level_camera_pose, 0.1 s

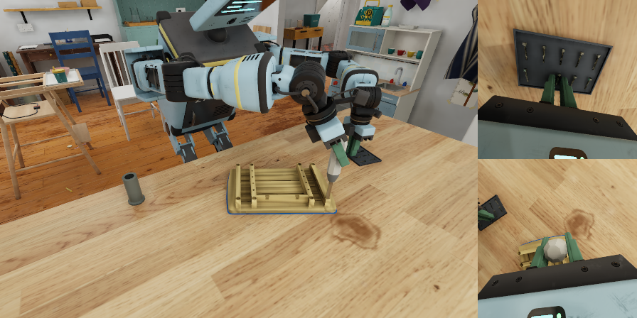R 245 331 514, 50 86 -2, -3 0 -100, 30. L 414 491 795, 0 100 0, 23 0 -97, 11. Base. Camera 506, -1 55 84, 100 1 0
R561583378550586498497500400030 L603623449500600500523500403011 B500500500

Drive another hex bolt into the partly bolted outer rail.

R561583378550586498497500400000 L604623449500600500523500403003
